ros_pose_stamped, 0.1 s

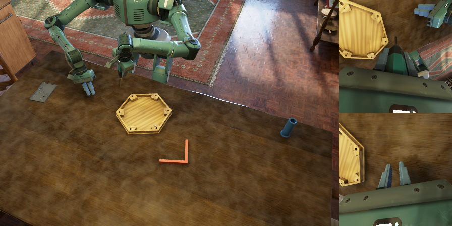R 490 -77 82, 21 35 -91, 31 -91 -28, 18. L 456 126 275, -16 -31 -94, -47 -81 35, 34. Base. Camera 1259 702 1111, -59 -24 -77, -38 92 0
right_pose: {position: {x: 0.4905, y: -0.0774, z: 0.0817}, orientation: {x: -0.968, y: -0.138, z: -0.133, w: 0.164}}
right_gripper: {position: 0.0180}
left_pose: {position: {x: 0.4555, y: 0.1256, z: 0.2746}, orientation: {x: 0.950, y: -0.256, z: -0.038, w: 0.174}}
left_gripper: {position: 0.0336}
base: {forward: 0.0000, left: 0.0000, turn_left: 0.000}

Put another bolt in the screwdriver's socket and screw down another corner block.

right_pose: {position: {x: 0.4966, y: -0.1293, z: 0.0796}, orientation: {x: -0.981, y: -0.074, z: -0.102, w: 0.145}}
left_pose: {position: {x: 0.4556, y: 0.1259, z: 0.2756}, orientation: {x: 0.950, y: -0.256, z: -0.038, w: 0.174}}
left_gripper: {position: 0.0000}
base: {forward: 0.0000, left: 0.0002, turn_left: 0.000}
